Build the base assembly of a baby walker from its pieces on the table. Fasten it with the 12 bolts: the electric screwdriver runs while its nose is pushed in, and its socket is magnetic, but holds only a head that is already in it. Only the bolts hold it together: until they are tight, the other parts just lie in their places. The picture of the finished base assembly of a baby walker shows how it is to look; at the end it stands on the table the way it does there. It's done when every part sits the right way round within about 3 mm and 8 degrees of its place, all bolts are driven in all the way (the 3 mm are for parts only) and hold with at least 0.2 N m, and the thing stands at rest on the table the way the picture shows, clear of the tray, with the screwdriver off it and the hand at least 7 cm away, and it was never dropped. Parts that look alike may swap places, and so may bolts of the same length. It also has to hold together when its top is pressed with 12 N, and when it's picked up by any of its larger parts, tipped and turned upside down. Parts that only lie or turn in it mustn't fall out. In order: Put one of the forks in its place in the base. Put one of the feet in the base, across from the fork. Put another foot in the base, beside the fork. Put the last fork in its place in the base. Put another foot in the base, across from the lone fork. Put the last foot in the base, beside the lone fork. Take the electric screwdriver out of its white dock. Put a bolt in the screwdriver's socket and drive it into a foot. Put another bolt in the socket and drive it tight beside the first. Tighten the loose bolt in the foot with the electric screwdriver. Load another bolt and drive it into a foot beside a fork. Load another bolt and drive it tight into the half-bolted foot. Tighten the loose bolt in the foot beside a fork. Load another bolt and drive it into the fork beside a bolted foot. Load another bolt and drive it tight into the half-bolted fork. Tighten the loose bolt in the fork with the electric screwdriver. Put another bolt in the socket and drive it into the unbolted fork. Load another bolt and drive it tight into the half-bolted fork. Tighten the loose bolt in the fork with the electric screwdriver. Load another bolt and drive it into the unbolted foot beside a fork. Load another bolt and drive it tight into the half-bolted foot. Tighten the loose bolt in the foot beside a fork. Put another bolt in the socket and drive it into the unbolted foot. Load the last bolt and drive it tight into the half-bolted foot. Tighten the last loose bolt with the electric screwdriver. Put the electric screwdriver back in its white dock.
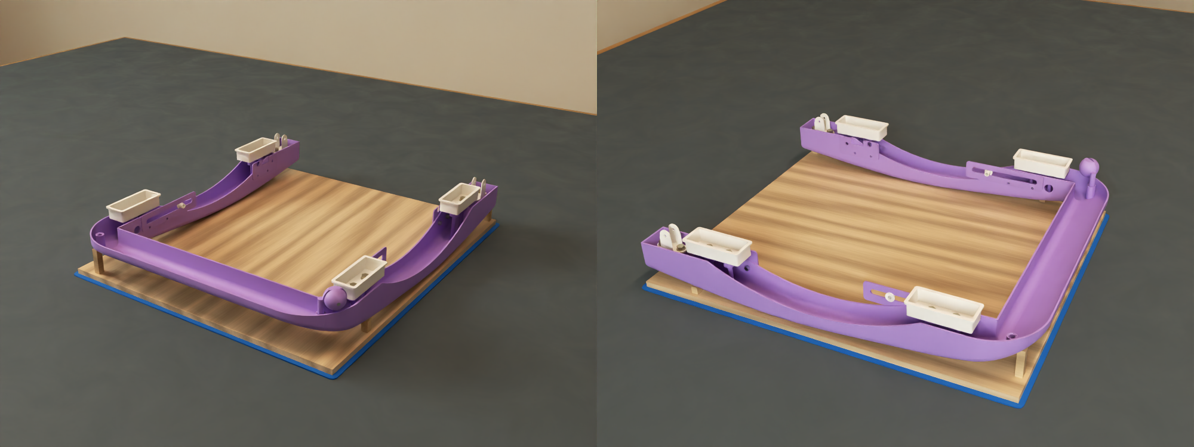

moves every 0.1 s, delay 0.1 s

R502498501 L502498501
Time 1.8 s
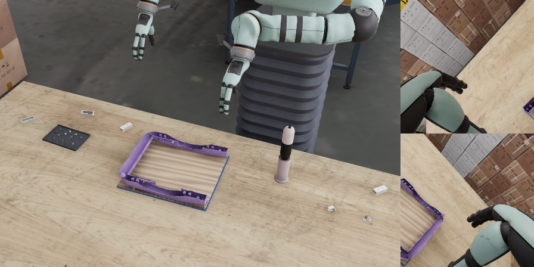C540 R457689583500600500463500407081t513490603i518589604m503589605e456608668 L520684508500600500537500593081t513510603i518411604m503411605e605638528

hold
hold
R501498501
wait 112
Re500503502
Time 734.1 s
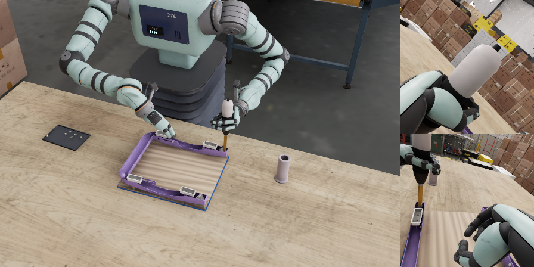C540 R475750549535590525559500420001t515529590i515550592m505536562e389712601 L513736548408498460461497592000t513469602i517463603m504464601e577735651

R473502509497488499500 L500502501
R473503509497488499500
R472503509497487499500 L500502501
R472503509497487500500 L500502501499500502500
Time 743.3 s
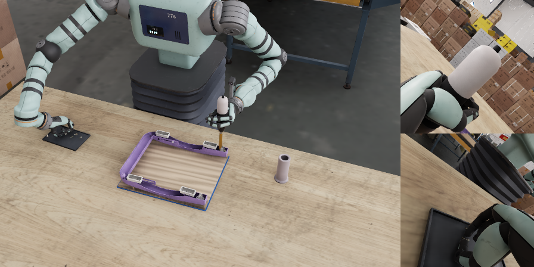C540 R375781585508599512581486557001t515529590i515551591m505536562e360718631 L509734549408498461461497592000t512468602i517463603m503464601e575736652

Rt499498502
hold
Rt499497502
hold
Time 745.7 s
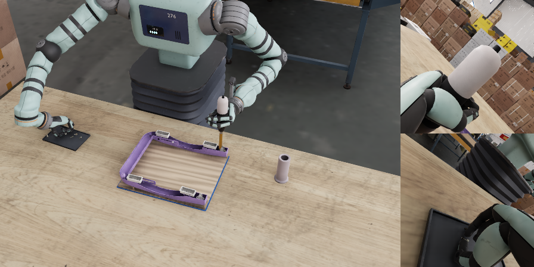C540 R375781585508599512581486557002t515529591i515551592m505536562e360718632 L509734549408498461461497592000t512468602i517463603m503464601e575736652

hold
hold
hold
Rt499494502
L500499501
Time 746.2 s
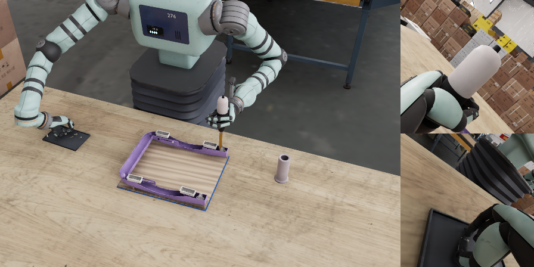C540 R375781585508599512581486557002t515529590i515551592m505536562e360718632 L509734549408498461461497592000t512468602i517463603m503464601e575736652

L500500501
L500500501
L500500500
L500500500t507483493
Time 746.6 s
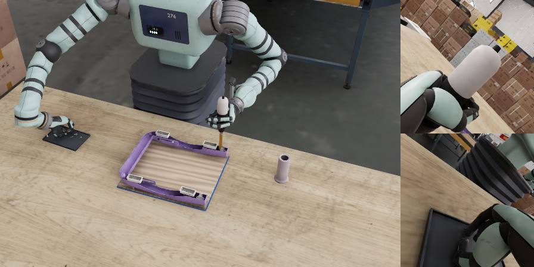C540 R375781585508599512581486557003t515528590i515551592m505536562e360718632 L509735549408498461461497592000t512468602i517463603m503464601e575736652

Rt499496503 L500500501
Rt500501501i501496500 L500500501
Rt500503500i500495500 L500501501500500500500
Rt500504500 L500502501
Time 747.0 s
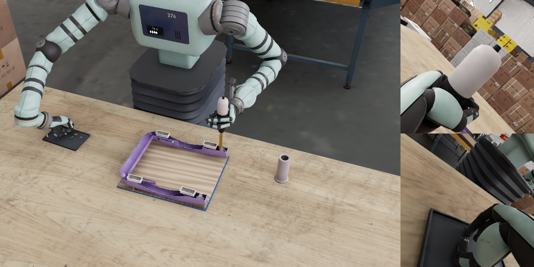C540 R375781585508599512581487557002t514528590i515549592m505536562e360718632 L509735549408498461461497592000t513468602i517463603m503464601e575736652

Ri500495500 L500503501
Rt500503501i500495500 L500503500
Rt500503501 L501503500500500501500
Rt500500501i500499500 L501502501
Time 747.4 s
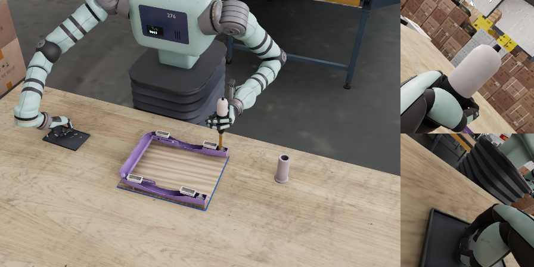C540 R375781585508599512581486557000t514532590i516544592m505536562e360718631 L509736549408498461461497592000t513468602i517463603m503464601e575737652

Rt501500499i501498498m500500499 L500502501
Rt501502498i501497497m500500497 L500502500t506483494
hold
Ri501496498m500500497
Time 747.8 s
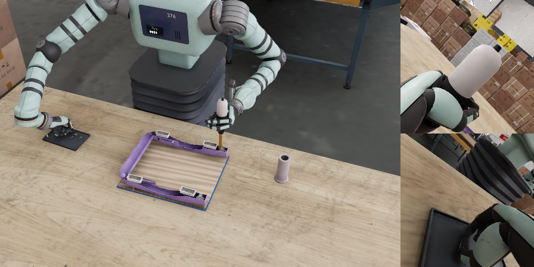C540 R375781585508599512581486557000t514532590i516543591m505536561e360718631 L509737549408498461461497592000t513469602i517463603m503464601e575737652

Rm500500497 Lt507482493
Ri500496499
R500499501m500500497 L501502501
R500498501
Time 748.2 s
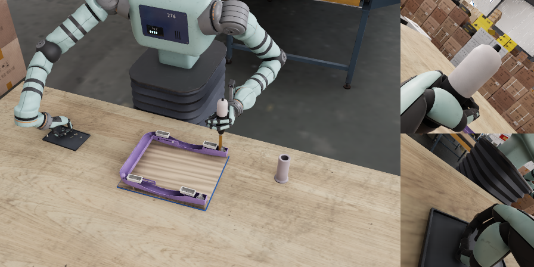C540 R375781585508599512581486557000t514532590i517543592m505536557e360718631 L509737549408498461461497592000t513469602i517463603m504464601e575737652

Rt501503499m500501498
R501497500
R501495500
R501494501
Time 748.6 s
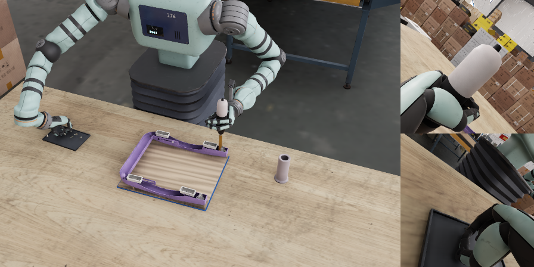C540 R375780585508599512581486557000t515532590i516542592m506537555e360718631 L509737549408499461461497592000t513469602i517463603m504464601e575737652

R501494501
R500496500
hold
R501498500 L501500500
